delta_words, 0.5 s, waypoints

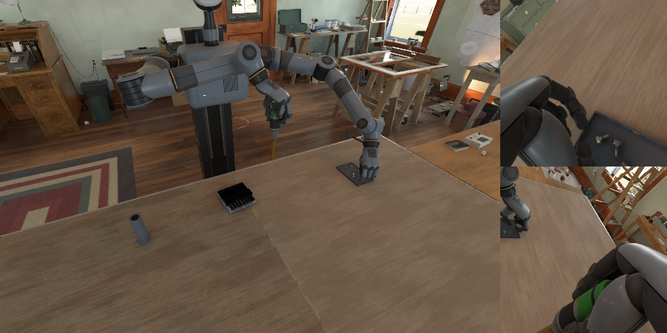R 87 372 758, 0 100 0, 89 0 -46, 26, tips 16 18 124, 25 60 125, 6 61 124, -14 42 56. L 485 698 837, -1 100 0, 12 0 99, 5, tips 17 -31 108, 25 -61 109, 6 -44 75, -13 -40 67. Base. Camera 722, -1 60 80, 100 2 0

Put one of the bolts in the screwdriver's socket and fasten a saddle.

R up 1 close 15t503530492i499487495m500484492r500500500 L right 0 close 1t500500500i500500500m500500500r500500500 B500500500
